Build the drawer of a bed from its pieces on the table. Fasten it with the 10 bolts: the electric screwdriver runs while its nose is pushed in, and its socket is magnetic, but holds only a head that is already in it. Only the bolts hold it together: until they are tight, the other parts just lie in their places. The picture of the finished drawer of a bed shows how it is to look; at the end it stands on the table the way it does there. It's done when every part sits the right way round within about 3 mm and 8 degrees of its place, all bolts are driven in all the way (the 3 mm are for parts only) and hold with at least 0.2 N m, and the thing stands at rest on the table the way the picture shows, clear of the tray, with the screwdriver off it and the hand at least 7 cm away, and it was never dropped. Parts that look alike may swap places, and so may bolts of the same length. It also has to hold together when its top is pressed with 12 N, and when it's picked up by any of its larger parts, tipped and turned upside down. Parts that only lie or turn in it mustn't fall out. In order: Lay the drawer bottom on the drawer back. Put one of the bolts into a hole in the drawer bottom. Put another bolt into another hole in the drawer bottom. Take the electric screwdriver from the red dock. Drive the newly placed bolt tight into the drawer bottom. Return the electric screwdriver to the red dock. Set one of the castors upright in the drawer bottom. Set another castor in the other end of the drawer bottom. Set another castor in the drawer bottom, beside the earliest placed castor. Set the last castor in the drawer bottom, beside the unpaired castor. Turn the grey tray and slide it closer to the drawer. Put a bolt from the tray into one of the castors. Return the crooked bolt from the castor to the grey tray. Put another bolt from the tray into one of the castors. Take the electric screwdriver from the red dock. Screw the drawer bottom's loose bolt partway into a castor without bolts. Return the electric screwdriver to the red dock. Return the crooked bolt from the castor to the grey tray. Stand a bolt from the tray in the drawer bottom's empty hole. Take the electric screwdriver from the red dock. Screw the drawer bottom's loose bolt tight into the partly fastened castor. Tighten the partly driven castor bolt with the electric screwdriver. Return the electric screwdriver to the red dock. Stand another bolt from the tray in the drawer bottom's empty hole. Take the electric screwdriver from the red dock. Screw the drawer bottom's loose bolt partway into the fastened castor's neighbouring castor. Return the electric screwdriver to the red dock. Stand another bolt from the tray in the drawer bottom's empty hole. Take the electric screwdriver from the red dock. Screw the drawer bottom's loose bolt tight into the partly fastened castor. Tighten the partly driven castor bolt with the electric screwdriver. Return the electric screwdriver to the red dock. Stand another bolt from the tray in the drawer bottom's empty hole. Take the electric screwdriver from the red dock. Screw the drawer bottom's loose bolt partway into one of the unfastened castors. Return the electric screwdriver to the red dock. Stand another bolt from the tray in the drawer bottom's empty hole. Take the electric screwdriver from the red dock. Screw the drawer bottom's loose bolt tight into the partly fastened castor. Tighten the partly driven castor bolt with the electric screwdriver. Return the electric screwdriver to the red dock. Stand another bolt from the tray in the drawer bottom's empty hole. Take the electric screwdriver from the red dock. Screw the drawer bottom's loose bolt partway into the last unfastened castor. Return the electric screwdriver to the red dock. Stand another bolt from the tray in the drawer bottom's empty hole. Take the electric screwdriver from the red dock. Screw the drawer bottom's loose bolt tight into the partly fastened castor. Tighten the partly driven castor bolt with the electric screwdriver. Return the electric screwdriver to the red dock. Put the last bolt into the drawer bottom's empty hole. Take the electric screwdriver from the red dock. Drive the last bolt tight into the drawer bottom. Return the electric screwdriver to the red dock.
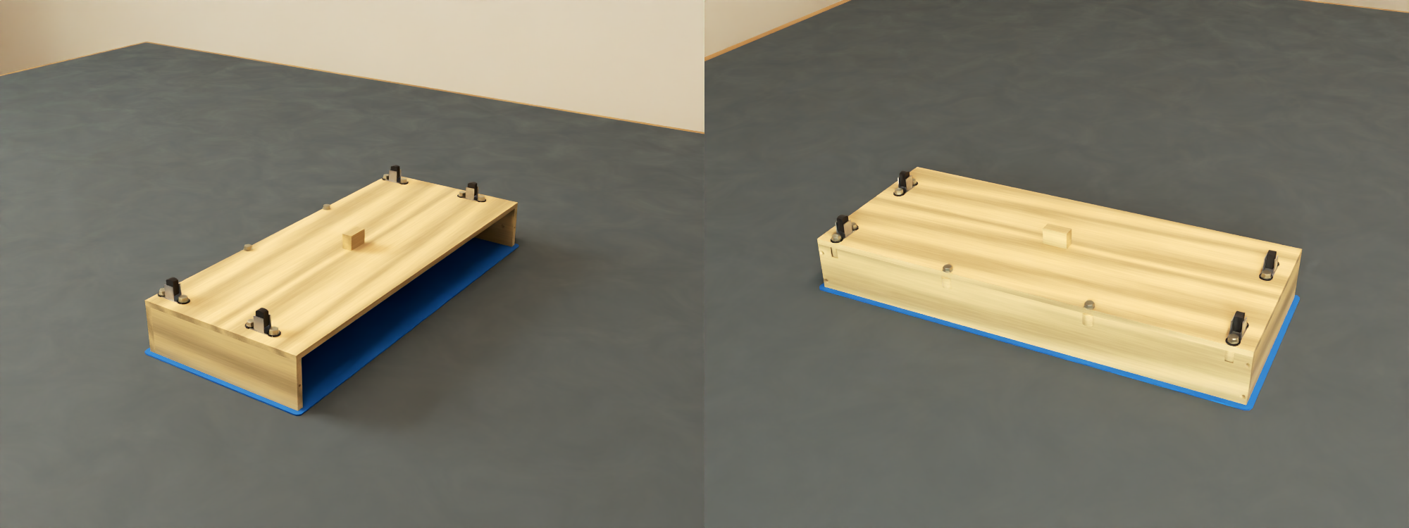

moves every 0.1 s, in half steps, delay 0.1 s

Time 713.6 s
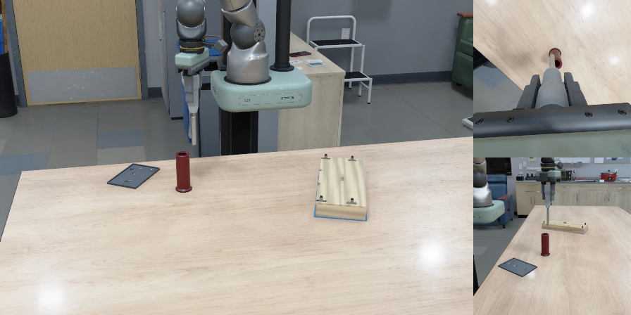C523 R473626643500600500460500409035e476525722

R597500479499518498500
R598502481499518498500
R600504480500518500500
R599504478500518500500
